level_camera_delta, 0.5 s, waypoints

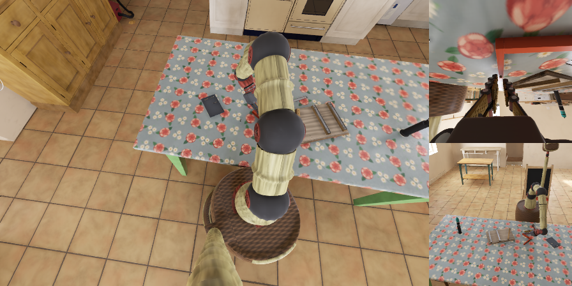R 292 814 518, 53 61 -59, 74 0 67, 12. Base. Camera 1623, 0 92 40, 100 0 0

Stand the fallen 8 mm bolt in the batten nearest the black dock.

R498508500470499473500 B500500500
